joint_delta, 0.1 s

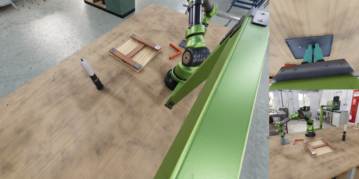R joints 46 55 -53 93 23 80 129, 70 -424 20, -2 17 -99, -100 -10 0, 10. Camera 19 449 527, 29 -37 -88, -79 -61 0

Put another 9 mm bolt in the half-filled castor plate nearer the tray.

R501503502501505495499490
